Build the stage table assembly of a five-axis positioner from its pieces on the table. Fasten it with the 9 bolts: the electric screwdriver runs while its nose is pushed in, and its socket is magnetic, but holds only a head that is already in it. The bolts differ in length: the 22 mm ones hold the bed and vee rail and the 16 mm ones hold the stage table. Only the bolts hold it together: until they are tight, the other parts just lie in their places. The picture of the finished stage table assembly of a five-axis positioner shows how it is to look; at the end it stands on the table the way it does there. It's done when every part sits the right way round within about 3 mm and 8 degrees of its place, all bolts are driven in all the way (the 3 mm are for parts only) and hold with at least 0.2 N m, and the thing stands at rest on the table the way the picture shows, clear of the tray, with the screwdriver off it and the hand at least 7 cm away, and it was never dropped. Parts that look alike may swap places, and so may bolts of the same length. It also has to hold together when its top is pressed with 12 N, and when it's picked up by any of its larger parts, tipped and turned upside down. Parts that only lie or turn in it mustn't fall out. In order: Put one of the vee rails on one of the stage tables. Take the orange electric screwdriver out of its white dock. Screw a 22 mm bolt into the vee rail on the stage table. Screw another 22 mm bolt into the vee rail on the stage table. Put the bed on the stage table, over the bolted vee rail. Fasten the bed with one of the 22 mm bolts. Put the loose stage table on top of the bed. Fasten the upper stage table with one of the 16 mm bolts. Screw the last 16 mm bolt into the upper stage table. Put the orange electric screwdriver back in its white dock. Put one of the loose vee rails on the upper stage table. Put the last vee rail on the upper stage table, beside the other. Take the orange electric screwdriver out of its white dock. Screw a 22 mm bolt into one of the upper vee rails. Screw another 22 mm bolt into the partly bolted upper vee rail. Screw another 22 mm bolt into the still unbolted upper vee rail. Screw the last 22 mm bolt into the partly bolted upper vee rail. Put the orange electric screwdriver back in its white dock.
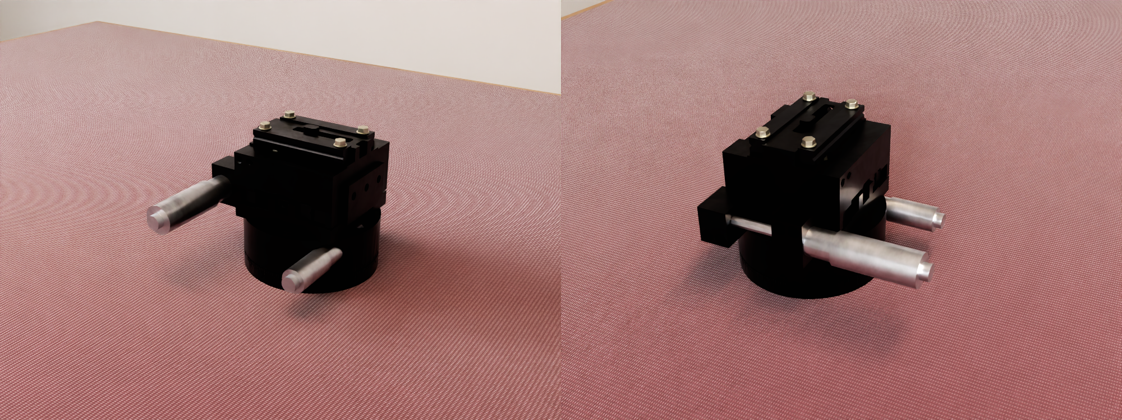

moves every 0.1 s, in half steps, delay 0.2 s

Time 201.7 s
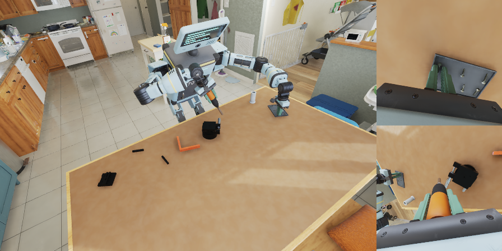C539 R523651486542590509418542462036e427624476 L645715523501600501490499599009e624649596

R500498500 L500502500500500500500
hold
hold
hold
hold
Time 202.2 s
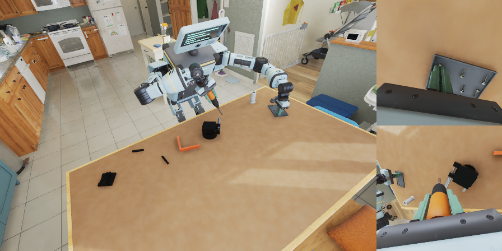C539 R523651487542590509418542462036e427624476 L645716523501600501490499599003e624649596

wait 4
L494488499
L485470495499500506500
L458458487496498512500
L427460478496496519500e504486500
Re500498500 L406464472496496524500
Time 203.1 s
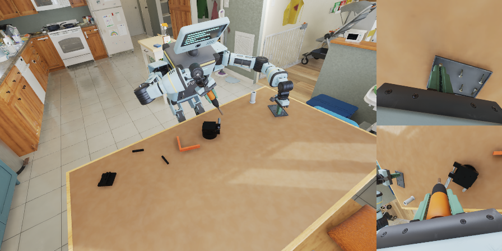C539 R523651486542590509418542462036e427624476 L642712522498600500490499599003e625648597

L402466473495496525500
L402466470493496526500
L401476471496496527500
L400472470496496527500
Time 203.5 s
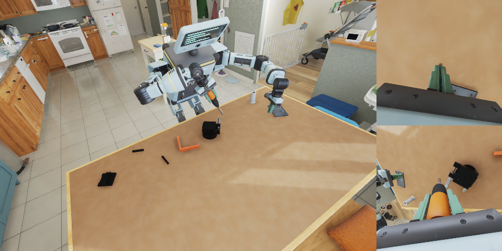C539 R523651486542590509418542462036e427623476 L622704516481598496487501599003e625646596

L401472471496496527500
L401472471495498525500
L398476471495498525500
L398478468494496528500e490514478
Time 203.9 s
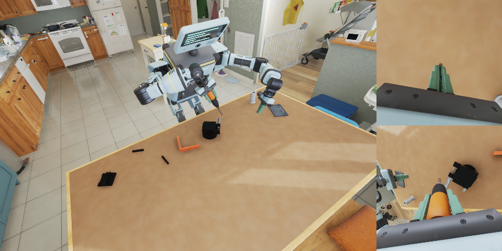C539 R523651486542590509418542462036e427624476 L600698509462592492483502599003e623648593

L399478465494496528500
L401478468496496527500
L400476470496496527500
L399480472496496527500
